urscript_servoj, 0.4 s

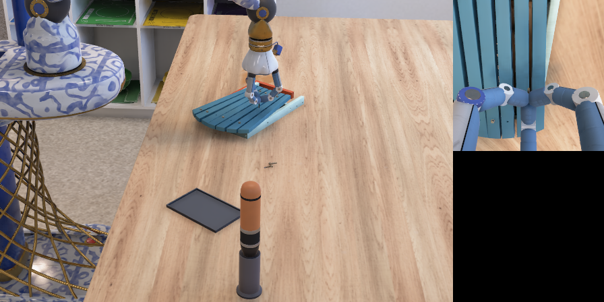R joints 7 49 10 86 -10 46 66, 593 -4 66, 0 0 -100, 52 -86 0, 0, tips 0 -8 132, 7 4 132, -7 4 132. Torso joints 522. Base. Camera 632 -1795 903, -6 87 -48, 100 7 0
servoj([0.1243, 0.8545, 0.1742, 1.4968, -0.1795, 0.8068, 1.1461])
rq_move(255)
set_thumb([0.000, -0.008, 0.132])
set_index([0.007, 0.004, 0.132])
set_middle([-0.007, 0.004, 0.132])
set_torso([0.522])
set_base([0.000, 0.000, 0.0000])

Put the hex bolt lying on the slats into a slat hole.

servoj([0.1948, 0.7557, 0.1624, 1.6905, -0.1690, 0.7166, 1.1127])
set_thumb([0.000, -0.003, 0.129])
set_index([0.001, 0.000, 0.128])
set_middle([0.000, -0.001, 0.126])
